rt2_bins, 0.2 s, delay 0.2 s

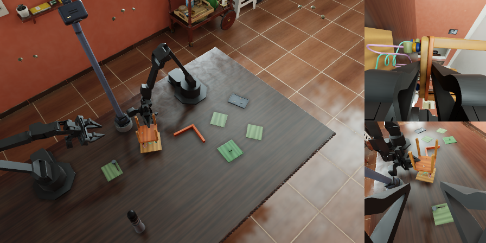R 146 -158 265, 19 74 -65, 97 -25 0, 50. L 168 75 99, 86 -50 1, -1 0 100, 14. Camera 941 -272 1317, -46 34 -82, 63 77 -3

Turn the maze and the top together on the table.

0 128 128 128 128 128 128 62 128 128 128 128 128 128 217
